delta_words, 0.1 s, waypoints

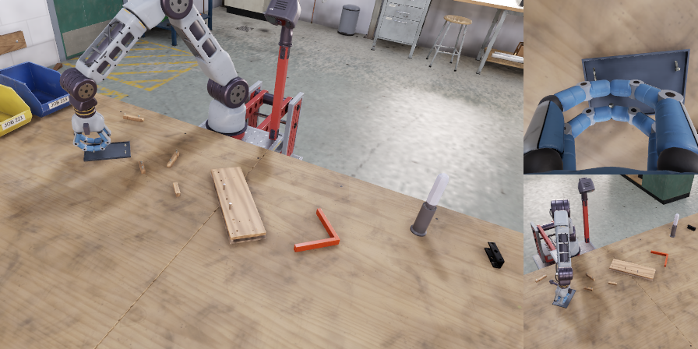R -498 737 1080, -5 98 20, 97 0 23, 0, tips 18 -6 130, 18 6 130, -18 6 130, -18 -6 130. Base. Camera 764, 5 59 80, 100 -9 0

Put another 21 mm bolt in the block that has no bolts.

R right 3 up 5 near 2 tipaway 0t500503498i500496498m500495497r500505497 B500500500
